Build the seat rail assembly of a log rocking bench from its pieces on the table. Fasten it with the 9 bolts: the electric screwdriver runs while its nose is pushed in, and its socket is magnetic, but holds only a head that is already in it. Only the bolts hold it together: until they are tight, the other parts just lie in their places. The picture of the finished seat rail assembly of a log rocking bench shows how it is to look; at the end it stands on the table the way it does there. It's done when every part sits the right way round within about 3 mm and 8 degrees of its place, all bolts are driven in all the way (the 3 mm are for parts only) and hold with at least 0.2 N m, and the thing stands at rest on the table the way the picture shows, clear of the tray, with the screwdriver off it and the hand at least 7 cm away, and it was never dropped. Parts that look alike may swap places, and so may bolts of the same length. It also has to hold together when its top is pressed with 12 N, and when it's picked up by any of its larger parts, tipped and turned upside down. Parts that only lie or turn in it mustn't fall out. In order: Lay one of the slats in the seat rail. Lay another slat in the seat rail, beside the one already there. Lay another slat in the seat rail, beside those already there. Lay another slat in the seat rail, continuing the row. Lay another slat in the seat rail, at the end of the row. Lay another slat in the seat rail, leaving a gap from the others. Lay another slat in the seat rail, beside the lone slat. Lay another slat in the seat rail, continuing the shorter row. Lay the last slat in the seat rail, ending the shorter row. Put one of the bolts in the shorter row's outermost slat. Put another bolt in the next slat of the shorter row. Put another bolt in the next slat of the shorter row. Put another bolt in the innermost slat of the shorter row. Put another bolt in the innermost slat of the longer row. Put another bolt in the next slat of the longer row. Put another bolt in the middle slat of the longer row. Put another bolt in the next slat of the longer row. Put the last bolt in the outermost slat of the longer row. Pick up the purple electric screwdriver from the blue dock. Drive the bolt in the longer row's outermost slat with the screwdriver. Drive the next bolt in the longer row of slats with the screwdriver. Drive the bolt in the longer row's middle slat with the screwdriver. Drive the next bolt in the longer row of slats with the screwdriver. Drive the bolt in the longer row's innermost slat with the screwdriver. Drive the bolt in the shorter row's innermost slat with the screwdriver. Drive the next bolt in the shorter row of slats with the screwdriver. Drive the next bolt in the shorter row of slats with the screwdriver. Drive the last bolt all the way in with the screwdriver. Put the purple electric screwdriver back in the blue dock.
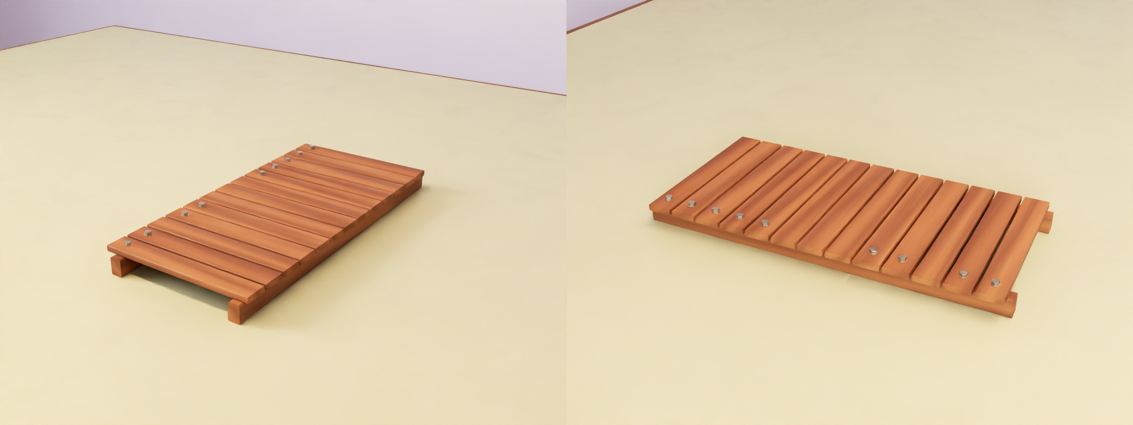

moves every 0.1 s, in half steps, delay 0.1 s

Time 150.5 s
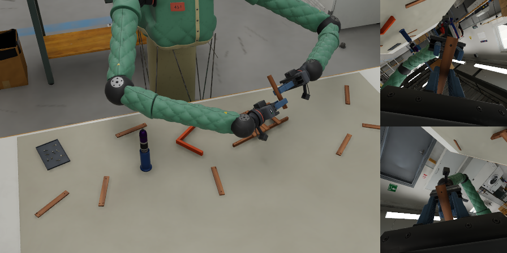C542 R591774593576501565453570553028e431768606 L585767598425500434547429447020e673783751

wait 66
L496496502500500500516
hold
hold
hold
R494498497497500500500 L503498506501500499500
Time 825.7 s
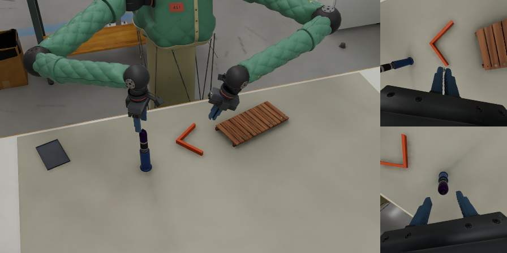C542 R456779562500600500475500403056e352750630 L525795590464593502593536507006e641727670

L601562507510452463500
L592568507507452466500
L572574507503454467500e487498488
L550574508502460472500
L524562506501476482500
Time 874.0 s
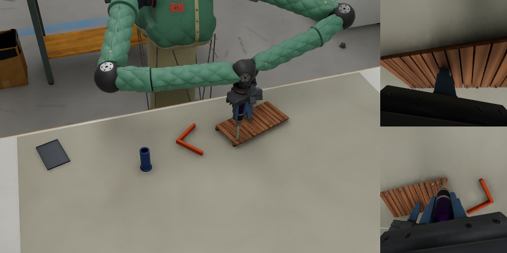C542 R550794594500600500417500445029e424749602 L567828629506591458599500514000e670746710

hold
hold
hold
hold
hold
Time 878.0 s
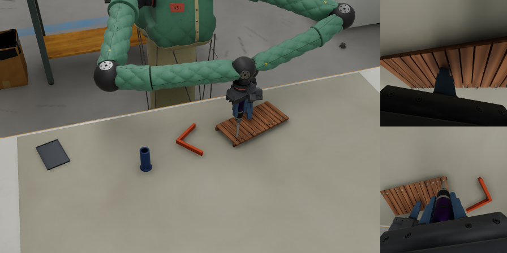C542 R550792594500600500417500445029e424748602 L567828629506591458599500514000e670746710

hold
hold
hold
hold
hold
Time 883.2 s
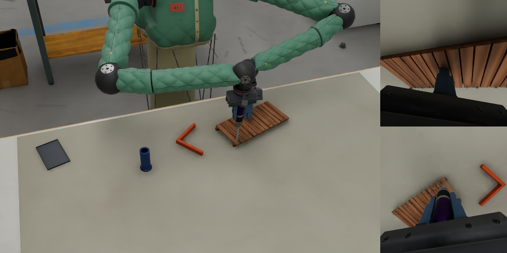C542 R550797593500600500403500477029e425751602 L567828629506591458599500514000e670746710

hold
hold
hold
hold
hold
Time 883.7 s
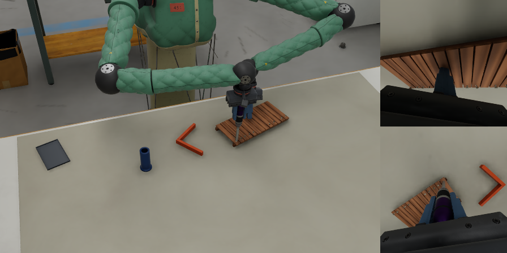C542 R550797593499600500403499477029e425751602 L567828629506591458599500514000e670746710

hold
hold
hold
R500502503
R500504503
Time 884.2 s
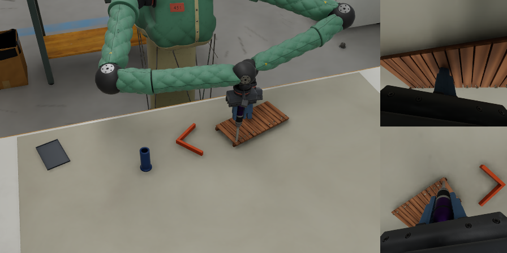C542 R550797593499600500403499477029e425751602 L567828629506591458599500514000e670746710

hold
R499504501
R499506501
R499506501
hold
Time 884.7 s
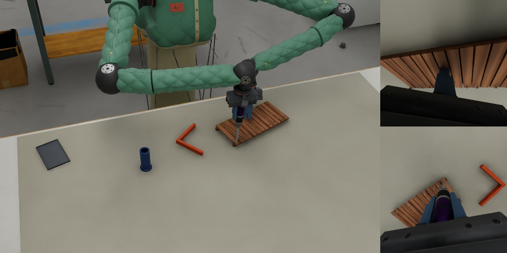C542 R550797593499600500403499477029e425752602 L567828629506591458599500514000e670746710

R500506503
hold
R497506503
hold
R496506502
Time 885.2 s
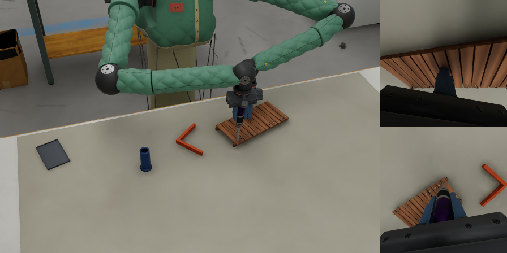C542 R551798594501600500403501477029e425752603 L567828629506591458599500514000e670746710

hold
R494508500
hold
hold
hold
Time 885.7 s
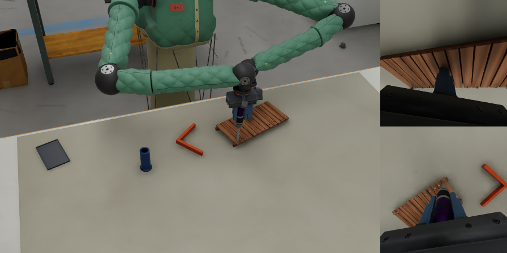C542 R551798594501600500403501477029e425753603 L567828629506591458599500514000e670746710

hold
hold
Re507520504
hold
hold
hold
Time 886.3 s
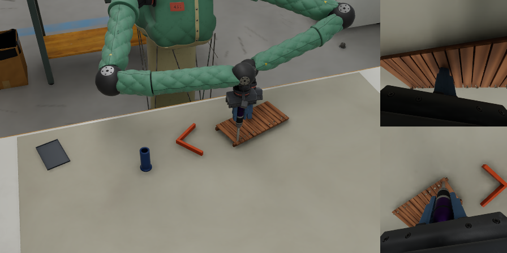C542 R551798594501600500403501477029e425754603 L567828629506591458599500514000e670745710

hold
hold
R497508500
hold
R496506502
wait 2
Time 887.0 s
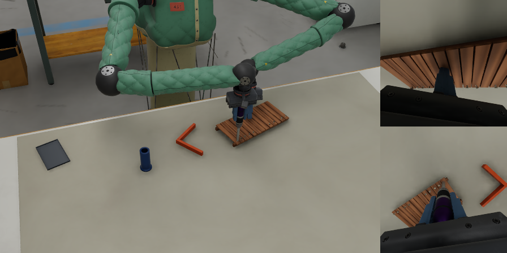C542 R551798594501600500403501477029e425754603 L567828629506591458599500514000e670745710

hold
hold
hold
hold
hold
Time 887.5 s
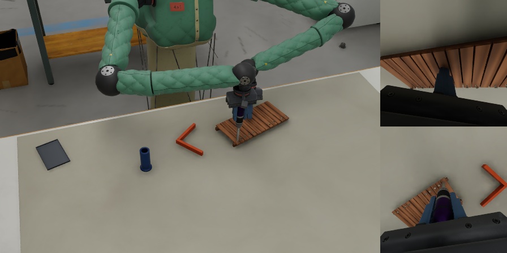C542 R551798594501600500403501477029e425754603 L567828629506591458599500514000e670745710

hold
hold
hold
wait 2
R496500499
R496494499
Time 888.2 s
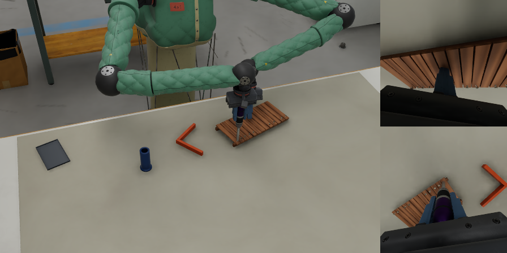C542 R551798594501600500403501477029e425754603 L567828629506591458599500514000e670745710

R494486500
R494478503499502501500
R493472507
R493472510
R493482507
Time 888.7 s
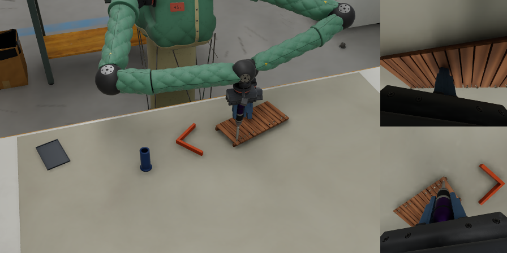C542 R550794594500600500402500478029e425752603 L567828629506591458599500514000e670745710

hold
hold
hold
R499496501
hold
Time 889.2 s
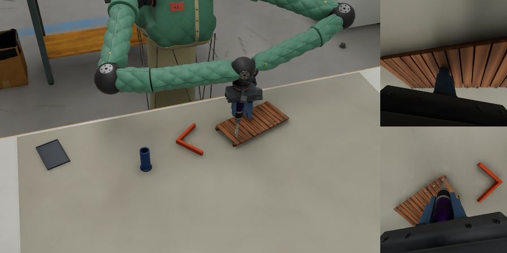C542 R550792595500600500402500478029e424751603 L567828629506591458599500514000e670745710

hold
hold
hold
hold
hold
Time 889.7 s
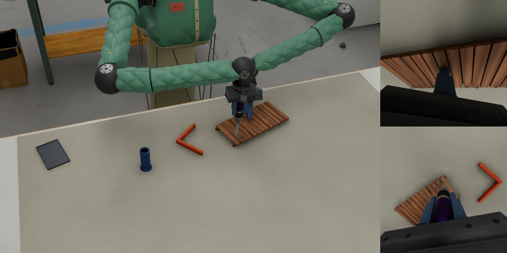C542 R550792595500600500402500478029e424751603 L567828629506591458599500514000e670745710

hold
hold
hold
hold
hold
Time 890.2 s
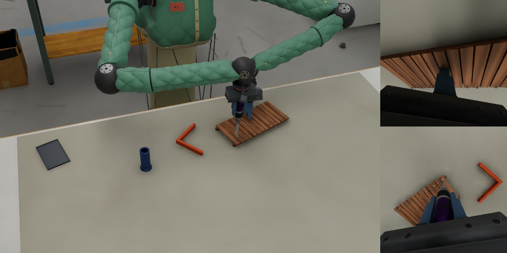C542 R550792595500600500402500478029e424751603 L567828629506591458599500514000e670745710

hold
hold
hold
hold
hold
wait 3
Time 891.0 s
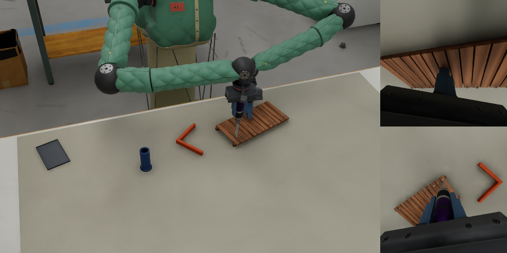C542 R550792595500600500402500478029e424751603 L567828629506591458599500514000e670745710

hold
hold
hold
hold
hold
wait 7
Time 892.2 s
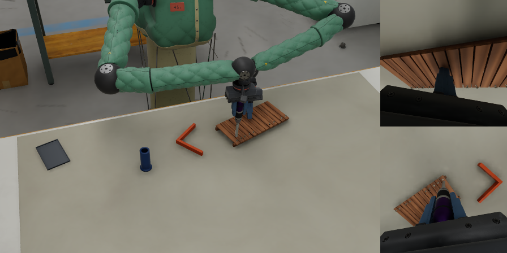C542 R550792595500600500402500478029e424751603 L567828629506591458599500514000e670745710

hold
hold
hold
hold
hold
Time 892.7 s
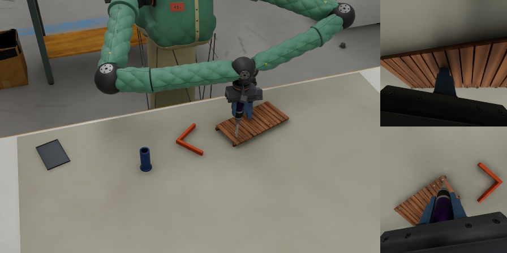C542 R550792595500600500402500478029e424751603 L567828629506591458599500514000e670745710

hold
hold
hold
hold
hold
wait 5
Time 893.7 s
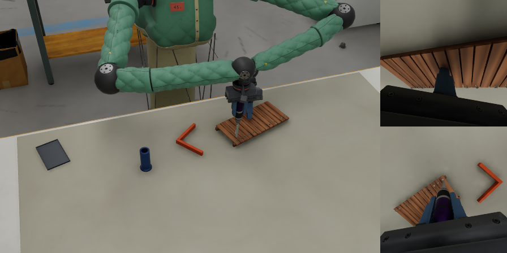C542 R550792595500600500402500478029e424751603 L567828629506591458599500514000e670745710

hold
hold
hold
hold
hold
